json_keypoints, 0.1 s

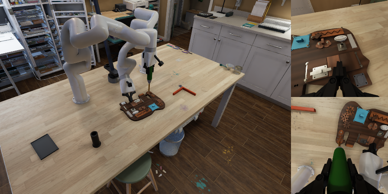R 341 105 219, 1 0 -100, 14 -99 1, 37. L 343 -79 46, 73 -26 -63, -33 -94 1, 0. Camera 1099 -630 826, -57 53 -63, 66 75 2
{"right": {"points": [339.8, 105.0, 338.5, 337.2, 132.9, 218.4, 345.2, 76.3, 218.7]}, "left": {"points": [256.0, -47.8, 121.9, 340.0, -88.3, 45.8, 346.6, -69.4, 45.7]}}

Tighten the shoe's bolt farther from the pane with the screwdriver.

{"right": {"points": [340.5, 105.1, 338.5, 340.3, 114.8, 218.5, 343.2, 94.6, 218.6]}, "left": {"points": [256.0, -46.8, 114.1, 339.1, -87.2, 36.9, 345.8, -68.2, 36.8]}}
